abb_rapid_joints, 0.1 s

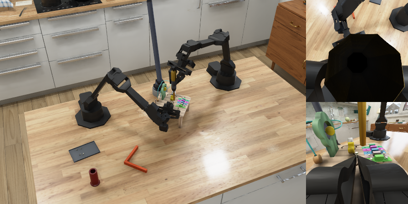R joints 39 35 91 74 89 54, 271 -43 117, -73 65 -23, 67 74 -1, 2. L joints 67 21 57 1 75 -2, 274 -35 271, 16 -43 -89, -93 -36 0, 28. Camera 1589 -671 1310, -73 28 -63, 37 93 -1
T_ROB_R: MoveAbsJ [39.4,35.2,90.7,74.4,89.4,53.6], vmax, fine, tool0;
T_ROB_R: g_MoveTo 1.7;
T_ROB_L: MoveAbsJ [66.7,20.7,56.8,1.1,75.2,-2.5], vmax, fine, tool0;
T_ROB_L: g_MoveTo 27.8;

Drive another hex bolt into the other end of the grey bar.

T_ROB_R: g_MoveTo 0.0;
T_ROB_L: MoveAbsJ [67.5,22.8,53.5,0.4,76.1,-1.4], vmax, fine, tool0;
T_ROB_L: g_MoveTo 22.6;
